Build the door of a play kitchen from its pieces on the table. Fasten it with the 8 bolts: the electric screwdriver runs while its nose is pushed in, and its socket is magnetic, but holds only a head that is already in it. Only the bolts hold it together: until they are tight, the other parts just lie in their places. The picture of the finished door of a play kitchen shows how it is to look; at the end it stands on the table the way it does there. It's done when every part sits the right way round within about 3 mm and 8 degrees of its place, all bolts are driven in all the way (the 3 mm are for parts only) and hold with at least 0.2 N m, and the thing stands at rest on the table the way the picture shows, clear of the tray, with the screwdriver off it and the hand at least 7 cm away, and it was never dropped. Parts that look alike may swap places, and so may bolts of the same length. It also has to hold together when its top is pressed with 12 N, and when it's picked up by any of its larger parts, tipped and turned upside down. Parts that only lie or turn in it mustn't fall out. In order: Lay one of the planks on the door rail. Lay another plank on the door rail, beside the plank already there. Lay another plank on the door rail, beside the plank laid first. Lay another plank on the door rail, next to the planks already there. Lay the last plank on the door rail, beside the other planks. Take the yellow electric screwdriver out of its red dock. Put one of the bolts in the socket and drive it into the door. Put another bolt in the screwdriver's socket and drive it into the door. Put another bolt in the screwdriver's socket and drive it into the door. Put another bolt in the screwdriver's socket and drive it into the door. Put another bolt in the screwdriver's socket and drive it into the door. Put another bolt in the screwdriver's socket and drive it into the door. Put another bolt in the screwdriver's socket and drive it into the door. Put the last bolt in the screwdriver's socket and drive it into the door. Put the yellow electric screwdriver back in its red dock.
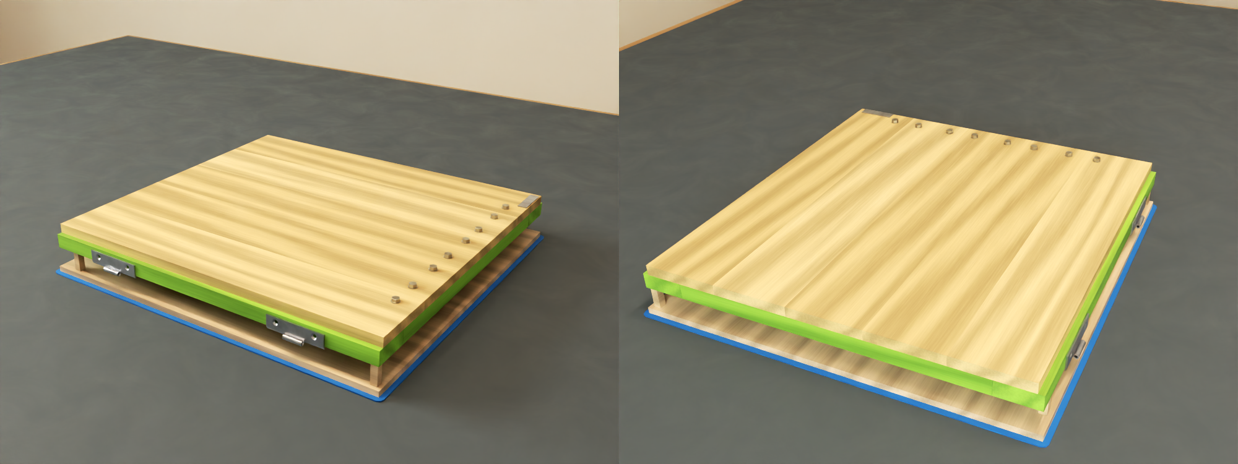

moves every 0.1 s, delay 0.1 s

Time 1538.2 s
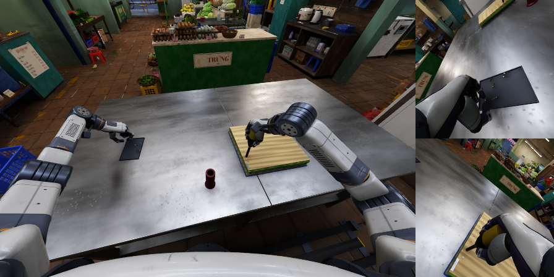C548 R544610345494600500475498597027t515524624i524565625m505567625r490543556l478542551e614598277 L387644373501600501409501458004t518466606i518439608m506456574r490459566l479461559e389589291 E500548

R500506500
hold
hold
hold
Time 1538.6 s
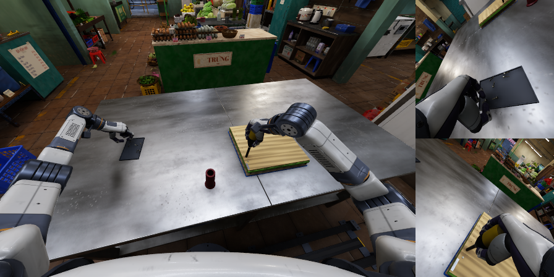C548 R544610344494600500475498597027t515524624i524565625m505567625r490543556l478542551e614598277 L387644373501600501409501458004t518466606i518439608m506456574r490459566l479461559e389589291 E500548

R500506500
hold
hold
hold
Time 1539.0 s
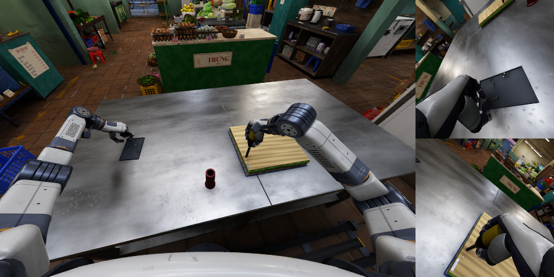C548 R544610344494600500475498597027t515524624i524565625m505567625r490543556l478542551e614599277 L387644373501600501409501458004t518466606i518439608m506456574r490459566l479461559e389589291 E500548

hold
R500506500
hold
hold
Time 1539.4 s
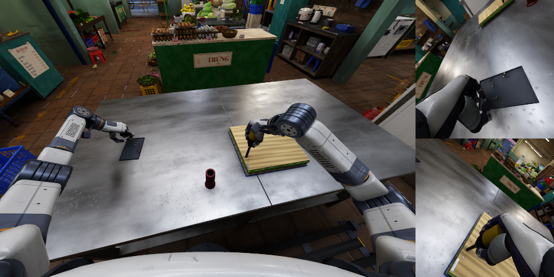C548 R544610344494600500475498597027t515524624i524565625m505567625r490543556l478542551e614599277 L387644373501600501409501458004t518466606i518439608m506456574r490459566l479461559e389589291 E500548

hold
R500506500
hold
hold
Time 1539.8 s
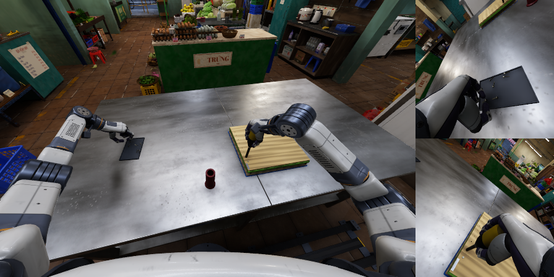C548 R544610344494600500475498597027t515524624i524565625m505567625r490543556l478542551e614599277 L387644373501600501409501458004t518466606i518439608m506456574r490459566l479461559e389589291 E500548

hold
Ri498488496
Rt510529491i498490497
Rt508530490
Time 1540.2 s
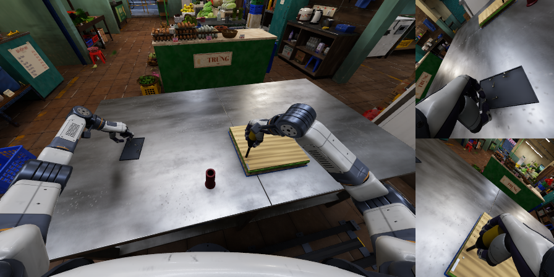C548 R544610344494600500475498597027t513524624i524564625m506567625r490543556l478542551e614599277 L387644373501600501409501458004t518466606i518439608m506456574r490459566l479461559e389589291 E500548

hold
Ri498488496
Rt504529490e491514496
hold
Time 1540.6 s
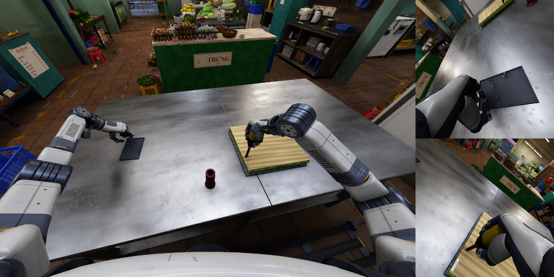C548 R544610345494600501475498597027t515524624i524565625m506566625r490543556l478542551e613600277 L387644373501600501409501458004t518466606i518439608m506456574r490459566l479461559e389589291 E500548

hold
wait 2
R499503500
R499500500
R499499500
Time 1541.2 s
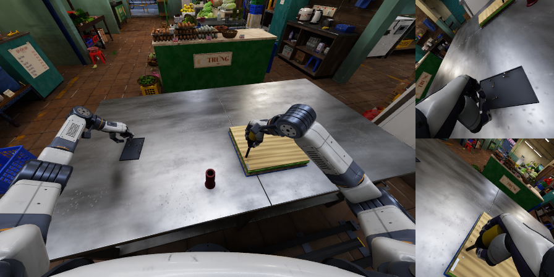C548 R544610344494600500475498597027t515524624i524565625m505566625r490543556l478542551e611602277 L387645373501600501409501458004t518466606i518439608m506456574r490459566l479461559e389589291 E500548

R500498499
R500495499
R500490500i498487496
R499484500
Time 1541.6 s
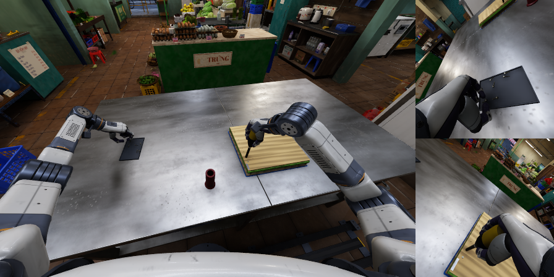C548 R544609344494600500475499597027t515524624i524565625m505567625r490543556l478542551e611601277 L387645373501600500409501458004t518466606i518439608m506456574r490459566l479461559e389589290 E500548

R500482500
R500489500
hold
R500499500
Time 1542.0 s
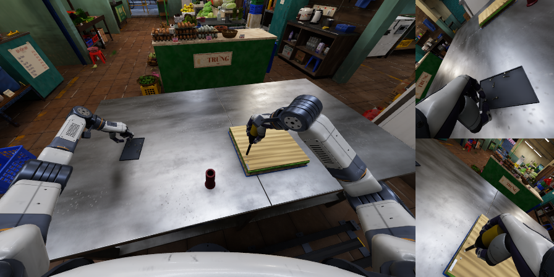C548 R544604344494600500475498597027t515524624i524565625m505566625r490543556l478542551e611599280 L387645373501600500409501458004t518466606i518439608m506456574r490459566l479461559e389589291 E500548

hold
hold
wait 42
Rt502529491
hold
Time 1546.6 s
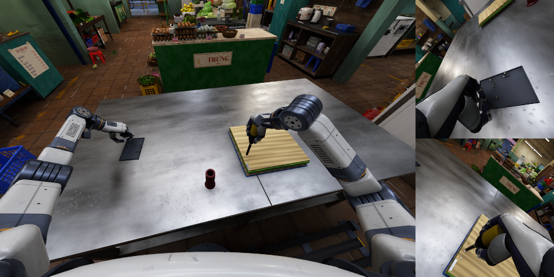C548 R544604344494600500475498597027t515524624i524565625m505566625r490543556l478542551e611599280 L387645373501600500409501458004t518466606i518439608m506456574r490459566l479461559e389589290 E500548

hold
Rt503529490
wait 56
L501501499
L503503497
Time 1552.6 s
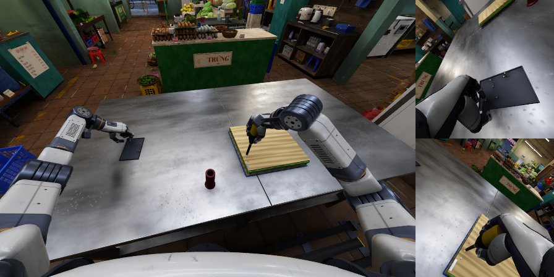C548 R544604344494600500475498597027t515524624i524565625m505566625r490543556l478542551e611599280 L387645373501600500409501458004t518466606i518439608m506456574r490459566l479461559e389589290 E500548

L505505496500499500500
L505506495
L505507495500499500500
Ri498486495 L504506496
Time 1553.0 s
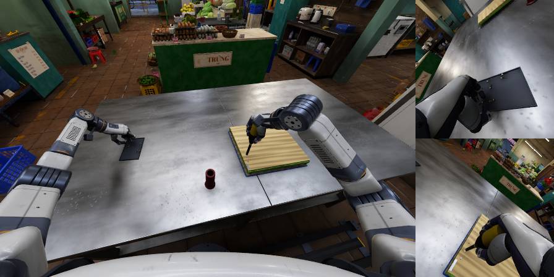C548 R544604344494600500475498597027t515524624i524565625m505566625r490543556l478542551e611599280 L389647371501600500410501457004t518466606i518439608m506456574r490459566l479461559e387592287 E500548

L502506498
L501505499
hold
L500502500
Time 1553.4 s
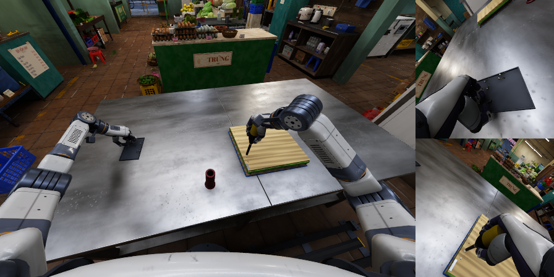C548 R544604344494600500475498597027t515524624i524565625m505566625r490543556l478542551e611599280 L390649370501600500410501457004t518466606i518439608m506456574r490459566l479461559e387593286 E500548

hold
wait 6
L500500499
L500502499
L500503499
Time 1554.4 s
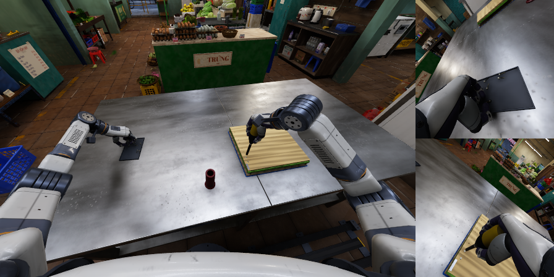C548 R544604344494600500475498597027t515524624i524565625m505566625r490543556l478542551e611599280 L390650370501600500410501457004t518466606i518439608m506456574r490459566l479461559e388593286 E500548

L501503500
L501503500
L500503500
L500503499500499499500
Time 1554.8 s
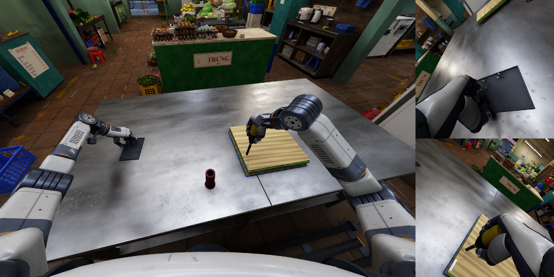C548 R544604344494600500475498597027t515524624i524565625m505566625r490543556l478542551e611599280 L390651370501600500410501457003t518466606i518439608m506456574r490459566l479461559e388594287 E500548

L500500500500500500500
hold
hold
hold
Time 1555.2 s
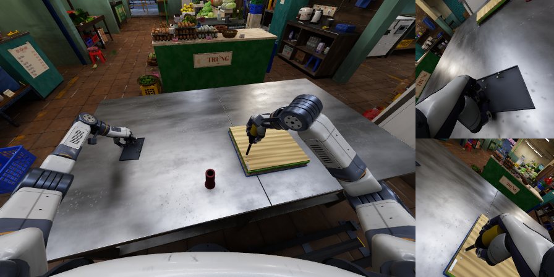C548 R544604344494600500475498597027t515524624i524565625m505566625r490543556l478542551e611599280 L390651371501600500410501457003t518466606i518439608m506456574r490459566l479461559e388593287 E500548

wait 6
L500500500501499499500
L502501500
L503502500
L504502501t500501501
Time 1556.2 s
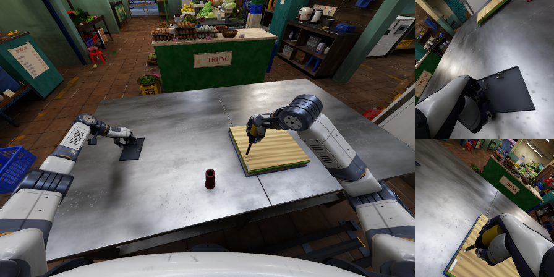C548 R544604344494600500475498597027t515524624i524565625m505566625r490543556l478542551e611599280 L391651371501600501410502456003t518466606i518439608m506456574r490459566l479461559e388594286 E500548

L503502502
L503501502
L503501501
L504501501
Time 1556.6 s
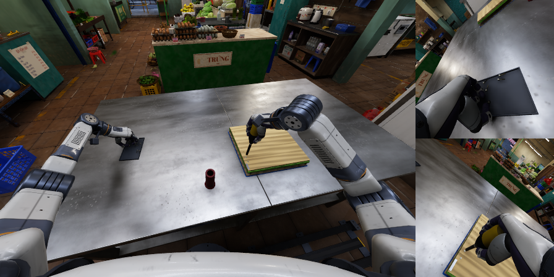C548 R544604344494600500475498597027t515524624i524565625m505566625r490543556l478542551e611599280 L392651371501600501410502456004t518467607i518439608m506456574r490459566l479461559e389594286 E500548

L503502501
hold
L500503501t500499500
L500504501t500497499i500503499m500500499r500500499l500500499
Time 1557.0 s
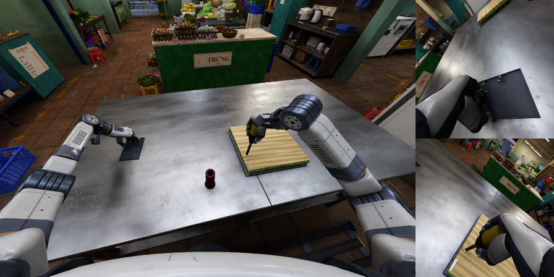C548 R544604344494600500475498597027t515524624i524565625m505566625r490543556l478542551e611599280 L393652372501600501410502456004t518467606i518440607m506456574r490459566l479461559e389595287 E500548

L500504500t500496498m500500497r500500497l500500497
Li500503499
Lm500500497r500500497l501500497
Lt500499500m500500497r500500497l501499498
